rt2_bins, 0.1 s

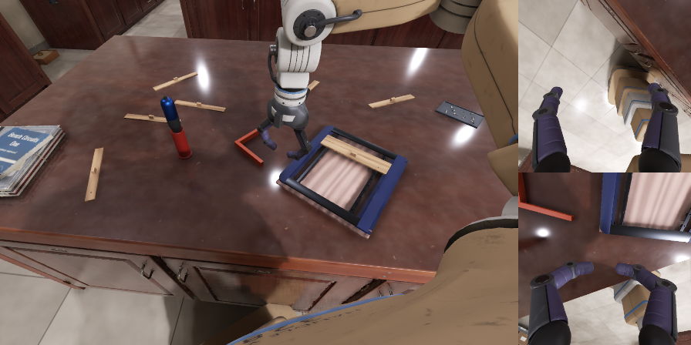R 415 -269 153, 0 4 -100, -89 -45 -1, 29, tips 0 -23 130, 0 23 131. L 413 371 259, 0 0 -100, 18 -98 0, 126, tips 0 75 146, 0 -74 147. Base. Head -28 50. Camera 94 -37 551, 56 -30 -77, -47 -88 0

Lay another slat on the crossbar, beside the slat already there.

0 128 128 128 128 128 128 196 128 128 128 128 128 128 128 128 128 128 128 128 0 128 128 128 128 128 128 140 146 130 128 128
